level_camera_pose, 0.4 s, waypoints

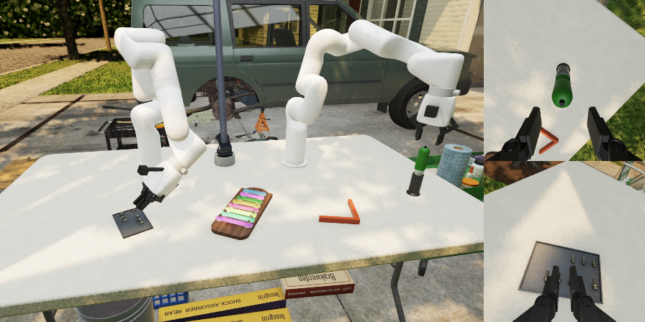R -329 526 845, -67 60 -44, -66 -20 73, 14. L 674 361 1015, 0 100 0, 64 0 -77, 60. Camera 1360, 0 41 91, 100 0 0
R418632461433560456434480573014 L668590504500600500564500423060

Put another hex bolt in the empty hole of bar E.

R407636462428547449442499581014
